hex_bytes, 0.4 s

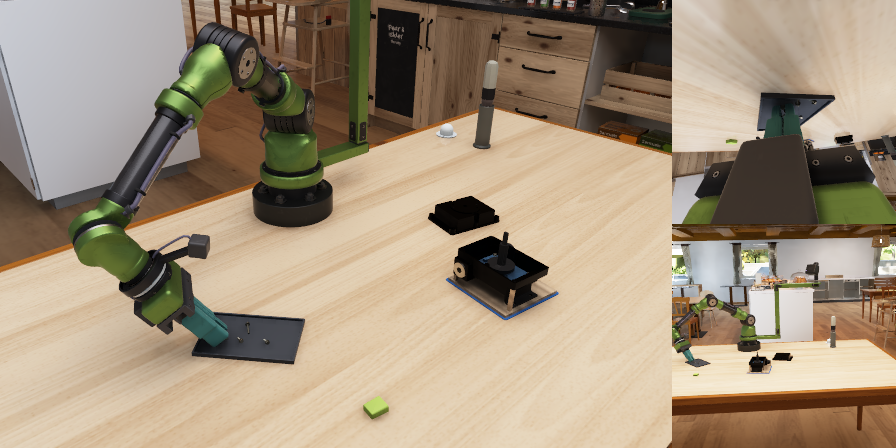R -176 532 649, 56 82 16, -27 0 96, 6. Camera 553, 0 48 88, 100 0 0

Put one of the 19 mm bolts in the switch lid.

7367F776D7F782280BF5E
